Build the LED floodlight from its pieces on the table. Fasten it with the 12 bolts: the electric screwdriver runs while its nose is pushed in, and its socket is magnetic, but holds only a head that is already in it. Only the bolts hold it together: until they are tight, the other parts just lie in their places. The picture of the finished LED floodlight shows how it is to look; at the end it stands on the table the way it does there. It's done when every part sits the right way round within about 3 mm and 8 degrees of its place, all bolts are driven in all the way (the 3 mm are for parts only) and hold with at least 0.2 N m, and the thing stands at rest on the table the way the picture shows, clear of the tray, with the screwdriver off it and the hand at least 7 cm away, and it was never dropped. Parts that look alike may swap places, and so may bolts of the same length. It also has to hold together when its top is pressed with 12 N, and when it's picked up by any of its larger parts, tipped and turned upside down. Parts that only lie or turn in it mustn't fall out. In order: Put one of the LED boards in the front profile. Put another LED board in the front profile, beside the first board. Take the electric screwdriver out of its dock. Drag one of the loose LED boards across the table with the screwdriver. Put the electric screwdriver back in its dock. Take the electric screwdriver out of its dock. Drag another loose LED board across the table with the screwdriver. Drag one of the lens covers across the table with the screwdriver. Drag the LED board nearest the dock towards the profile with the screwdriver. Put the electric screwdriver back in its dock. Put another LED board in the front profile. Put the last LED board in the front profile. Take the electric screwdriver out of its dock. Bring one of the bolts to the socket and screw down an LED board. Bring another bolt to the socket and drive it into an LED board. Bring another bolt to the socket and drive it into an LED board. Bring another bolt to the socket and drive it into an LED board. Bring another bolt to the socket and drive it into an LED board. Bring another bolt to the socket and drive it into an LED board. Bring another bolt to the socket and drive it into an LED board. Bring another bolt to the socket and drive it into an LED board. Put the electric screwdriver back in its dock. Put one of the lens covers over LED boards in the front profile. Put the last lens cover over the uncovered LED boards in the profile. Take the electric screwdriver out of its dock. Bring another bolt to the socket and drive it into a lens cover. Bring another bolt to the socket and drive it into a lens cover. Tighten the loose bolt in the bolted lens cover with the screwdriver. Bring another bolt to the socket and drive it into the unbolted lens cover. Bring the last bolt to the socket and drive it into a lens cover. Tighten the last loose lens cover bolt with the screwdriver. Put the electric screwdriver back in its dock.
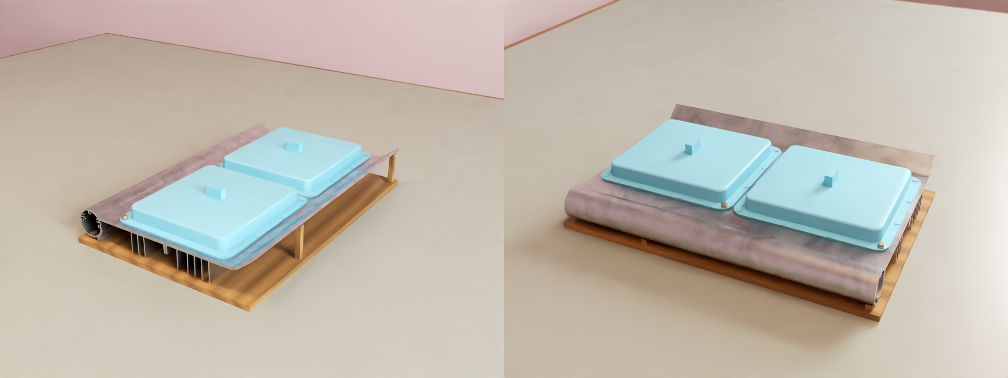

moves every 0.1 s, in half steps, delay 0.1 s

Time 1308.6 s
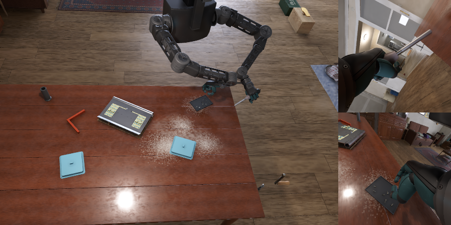C553 R597832536482596480426500567003t518534606i518561608m506543574r490540566e542764539 L677825521555573459499549587000t536437603i519465571m505467571r491470565e696767635

R502588504
R499576503
R499552498e506538519
R500528500
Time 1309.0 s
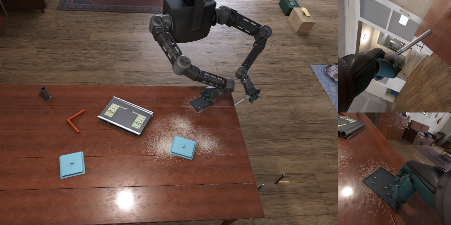C553 R597847537482596480425500566003t518534606i518561608m506543574r490540566e545773543 L677825521555573459499549587000t536437603i519465571m505467571r491470565e696767635

hold
hold
Lr499488487
hold
Lm500487488
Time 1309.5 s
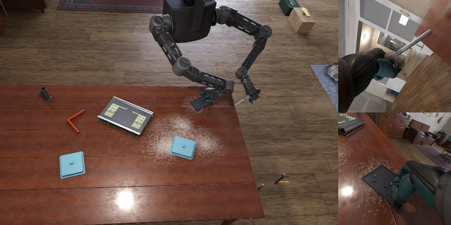C553 R597849537482596480425500566003t518534606i518561608m506543574r490540566e545776545 L678825521555573459499549587000t536437603i519465571m505467571r491470565e696767635

hold
hold
hold
Lr500488487
hold
Li502491486
hold
hold
Lm500487488
Lr499488487
hold
hold
hold
Lr498488487
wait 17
Li501490487r499488486
hold
hold
hold
hold
hold
R498502496
R493508488498500501500
R486516478498502501500
R486520478
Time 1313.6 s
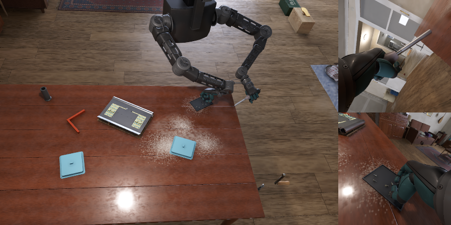C553 R596850535482596479425500566003t518534606i518561608m506543574r490540566e544776545 L678825521555573459499549587000t536437603i519465571m506466571r491470565e696767635

R491520484
R496520493
R500518500
R500512500 Li502491486
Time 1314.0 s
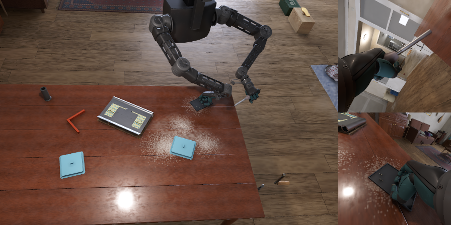C553 R594855532481596479426500567003t518534606i518561608m506543574r490540566e544778546 L678825521555573459499549587000t536437603i519465571m506466571r491470565e696767635

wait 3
Rt499499501
hold
Ri499499501
Rt499499502
R500504500 Lr499487487
R500502500t499498502
R500500500 Li501491486
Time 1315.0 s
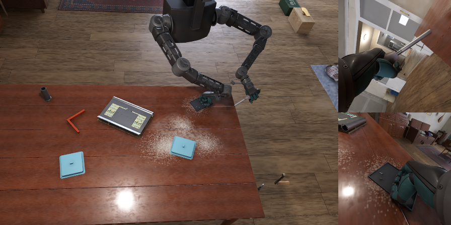C553 R594855532481596479426500567002t518534606i518560608m506543574r490540566e544778546 L678825521555573459499549587000t536437603i520465571m506466571r491470565e696767635

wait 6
Rt499501501i500496500
Rt500504500i501495500
Ri501494500
Ri501494500
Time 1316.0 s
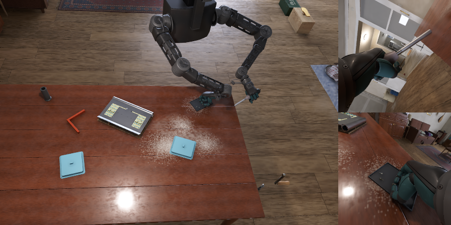C553 R594855532481596479426500567000t517537607i519556608m506543574r490540566e544778546 L678825521555573459499549587000t536437603i519465571m506466571r491470565e696767635

Rt500502500
Rt500498499i500499499
Rt500502498i500496497m500500498r500501498
Rm500500497r500500497
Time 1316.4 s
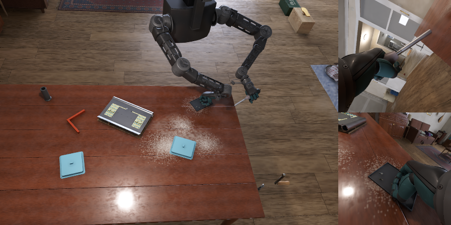C553 R594855532481596479426500567000t518538606i519552608m506543574r490540566e544778546 L678825521555573459499549587000t536437603i519465571m506466571r491470565e696767635

Rm500500497r500500497
R502496499i500498499m500500497r500500497
R500490500m500500497r500500497
R500484500m500500497r500500497
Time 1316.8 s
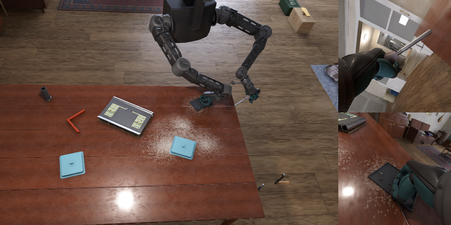C553 R594855532481596479426500567000t517539605i520550607m506543570r490540562e544778545 L678825521555573459499549587000t536437603i519465571m506466571r491470565e696767635

R499478498m500500497r500501498 Lm499487489
R500478500t500502500m500501498
R501484502r500501499 Lr499488486
R499490503 Lm500487488
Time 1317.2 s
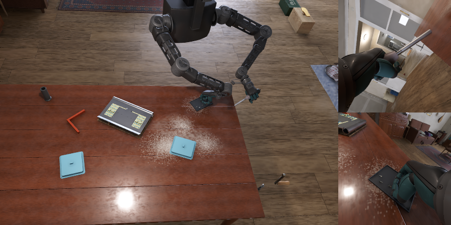C553 R594851532482596479426500567000t517539605i520550607m507544567r490541560e543776544 L678825521555573459499549587000t536437603i519465571m505466571r491469565e696767635

R500496500
Rt500503499
hold
R500500500t501502499
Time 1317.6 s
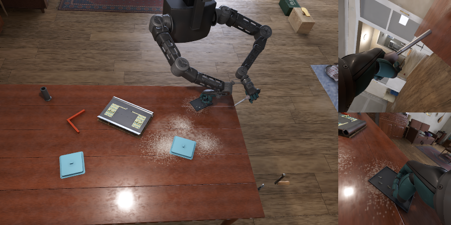C553 R594849533481596479426500567000t517539606i519550607m507544567r490542559e542776544 L678825521555573459499549587000t536437603i519465571m505466571r491469565e696767635

Rt501502499
hold
hold
hold
hold
Li502491486
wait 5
R500488500t500501499i500499499r500500501
R501470502t500501500i500501500m500499503r500499503
R510460515504500495500t500496501i499509501m500499505r500499505
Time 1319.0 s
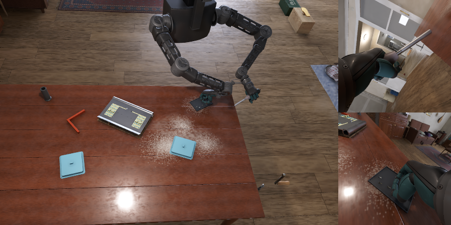C553 R594848533481596479426500567000t517539606i519550607m507544567r490542560e541775543 L678825521555573459499549587000t536437603i520465571m505466571r491470565e696767635

R524460535513500486500t500495501i499509501m500501504r500499505e490482485
R532458555519500481500m500501503r500499504e490468482 Lr498488486
R534454568523500479500m500500502r500500502e492460481
R527458567522500481500m500499503
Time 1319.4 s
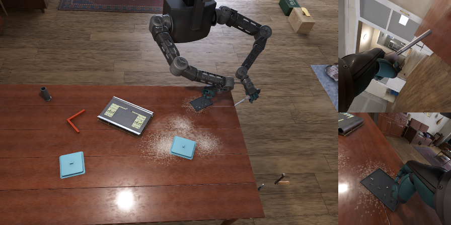C553 R598840540490599487426501567002t517535607i518559608m507544572r490540565e540771540 L678825521555573459499549587000t536437603i520465571m505466571r491470565e696767635

R516470555518502488500m500500502 Lm500487487
R510482535512502493500m500500501 Lr499488486
hold
Li501491486
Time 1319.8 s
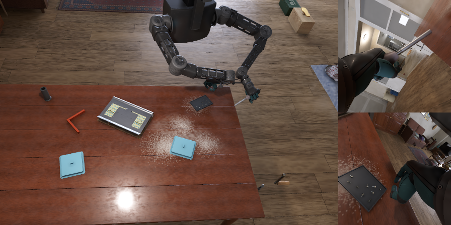C553 R603833552500600499426500567003t517534607i518560608m507544574r490540566e538769538 L677825521555573459499549587000t536437603i520465571m505467571r491470565e696767635

R500500500
hold
hold
hold
hold
Lm500487488
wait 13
Lr499487487
hold
hold
hold
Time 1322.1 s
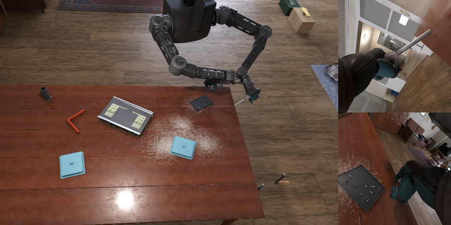C553 R603833553500600500426500567003t517534607i518560608m507544574r490540566e538769538 L678825521555573459499549587000t536437603i520465571m506466571r491470565e696767635

hold
hold
Li502491486
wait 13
Li501491486m500487489
hold
hold
Lm500487488
Lr499488486
hold
hold
hold
hold
hold
R500492500
R502476499e499478494
R499470494494508501500e499460489
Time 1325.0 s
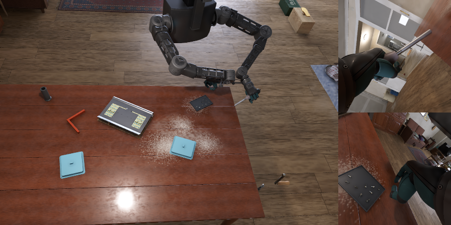C553 R603831553500600500426500567003t517534607i518560608m507544574r490540566e538767538 L677825521555573459499549587000t536437603i519465571m506466571r491470565e696767635

R491488487481528506500e488464486
R479512482468546508500
R472528481462558509500
R471532479459566508500
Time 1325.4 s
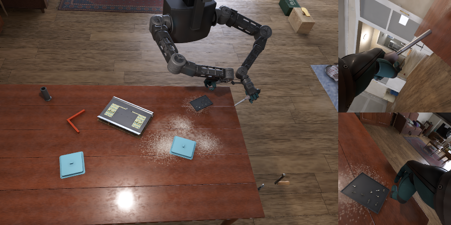C553 R599832549492598480449513585003t517534607i518560608m507544574r490540566e533762535 L677825521555573459499549587000t536437603i519465571m506466571r491470565e696767635

R472536481461570508500
R473534483463570507500
R474530485465572503500
R475524488466574500500
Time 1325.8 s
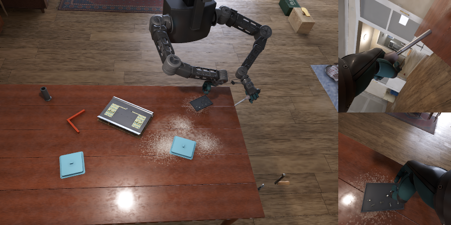C553 R592838544471588463496538593003t517534607i518560608m507544574r490540566e526763532 L678825521555573459499549587000t536437603i519465571m506466571r491470565e696767635

R475514488468574499500
R476506490471574497500
R478502489472574495500e459484488
R481502490474576494500 Lm499487488
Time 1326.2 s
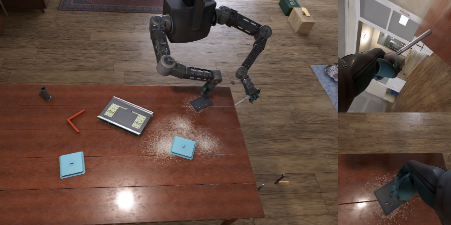C553 R586840542452580465544556570003t517534607i518560608m507544574r490540566e517761530 L678825521555573459499549587000t536437603i519465571m506466571r491470565e696767635

R483500489476576490500
R483498489477576487500
R484498488479576486500e454488495
R486500487481576485500
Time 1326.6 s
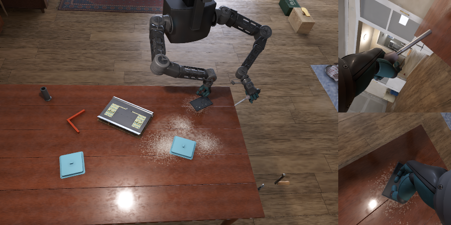C553 R582840540443580482576560525003t517534607i518560608m507544574r490540566e508759528 L678825521555573459499549587000t536437603i519465571m505466571r491470565e696767635

R487498484483576482500
R489500483484576479500 Lm500487488
R490498482485576476500 Li502491486
R492498481486574474500e450506504
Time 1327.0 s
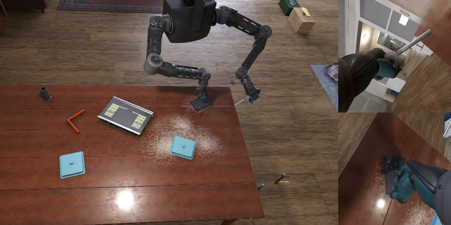C553 R580840538449586500584549478003t517534607i518560608m507544574r490540566e500759528 L677825521555573459499549587000t536437603i519465571m505466571r491470565e696767635

R490498478487574471500
R489498476487572468500
R488498474488572465500
R490500473488570461500
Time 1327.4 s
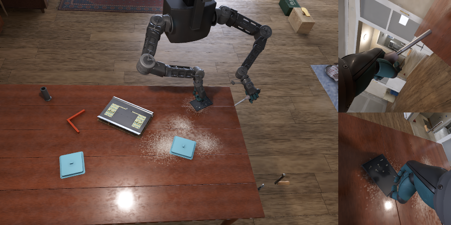C553 R579840533474596512568527432003t517534607i518560608m507544574r490540566e489762530 L677825521555573459499549587000t536437603i520465571m505466571r491470565e696767635

R487504473491568457500e448530521
R487514473492566456500
R487526473492560456500
R490536478492548461500
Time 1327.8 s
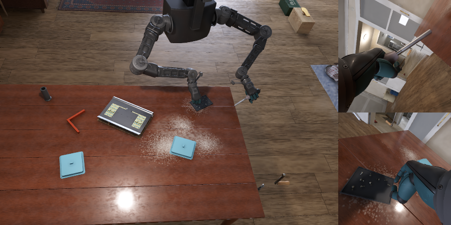C553 R577843527515599508526504404003t517534607i518560608m507544574r490540566e475772536 L677825521555573459499549587000t536437603i520465571m505466571r491470565e696767635

R493538488496530475500
R496534493499514489500
hold
Lm500487487
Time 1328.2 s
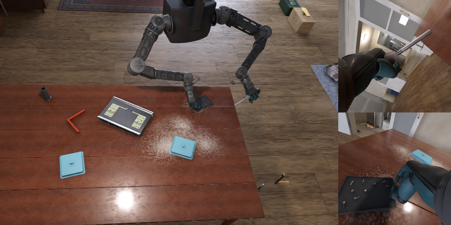C553 R577849524527596504512500401003t517534607i518560608m507544574r490540566e473778539 L678825521555573459499549587000t536437603i520465571m505466571r491470565e696767635

hold
hold
hold
hold
hold
Lm500487488
hold
hold
Li501491486
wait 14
Lr498488487
hold
hold
hold
hold
hold
Lr499487487
hold
hold
hold
hold
hold
hold
hold
hold
hold
R507506501500496500500 Lm500487489
R519514501499488498500e513498495
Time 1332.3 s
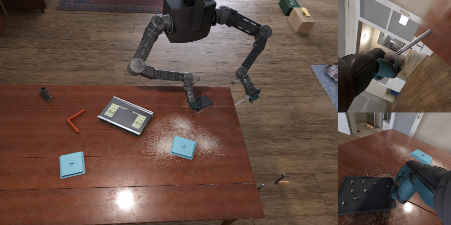C553 R577849525527596504513500401003t517534607i518560608m507544574r490540566e473778539 L678825521555573459499549587000t536437603i519465571m506467571r491470565e696767635

R523520501499484498500
R518518499500488500500 Lm500487488r499488487
R509518500500494500500
R503518501500496500500
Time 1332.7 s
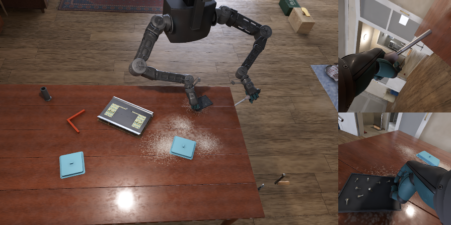C553 R581853525527596506522500402003t517534607i518560608m507544574r490540566e476778538 L678825521555573459499549587000t536437603i519465571m506466571r491469565e696767635

R501514502
hold
R500506500i500501500
hold
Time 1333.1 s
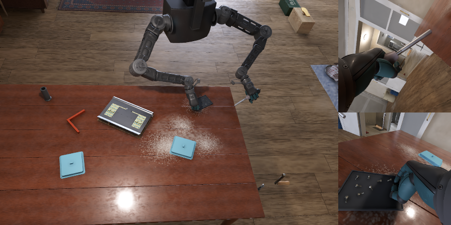C553 R581855525527596506523499403003t518534606i518559607m507544574r490540566e476779539 L678825521555573459499549587000t536437603i519465571m506466571r491470565e696767635

hold
Rt500499500i499501501 Lr499488486
Ri499502501
Rt500504500i500496501
hold
Ri501496500 Li502491486
Rt500502500i501495500
hold
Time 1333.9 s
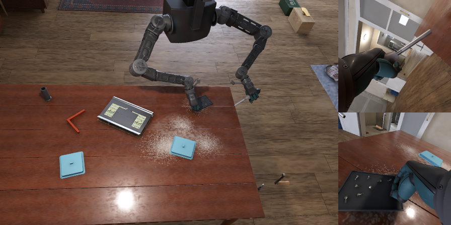C553 R581855525527596506523499403000t518538606i519556608m507544574r490540566e476779539 L678825521555573459499549587000t536437603i520465571m506466571r491470565e696767635

Rt500497500i499500500
Rt500501499i500498499m500500499r500500499
Rt500502499m500500497r500500497
R499502503 L500498500
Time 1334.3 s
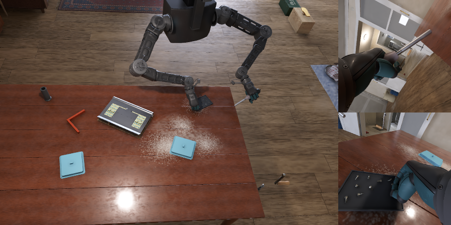C553 R581855525527596506523500403000t518538605i519552607m507544574r490540565e476779539 L678825521555573459499549587000t536437603i520465571m506466571r491470565e696767635

R501496502m500500497r500500497
R501490502i500498500m500500497r500500497 Lm499487488
R500482500i500498499m500500497
R500480500t500502499m500500497r500501498
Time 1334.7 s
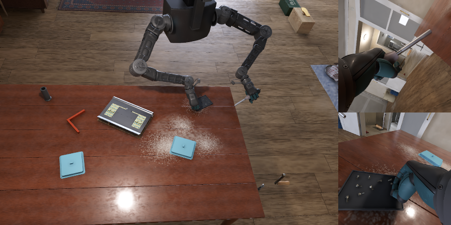C553 R581854525527596506523500403000t518538605i519551607m507544570r490540562e476779539 L678825521555573459499549587000t536437603i520465571m505466571r491470565e696767635

R500480500t500503499m500500497
R499484498r500501499
hold
hold
